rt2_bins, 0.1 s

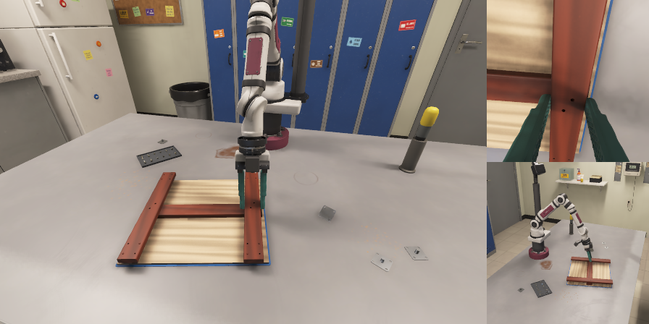R 442 46 38, 26 7 -96, -27 96 0, 40. Camera 867 158 434, -81 -26 -52, -29 96 -2

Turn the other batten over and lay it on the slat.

0 128 128 128 128 128 128 159
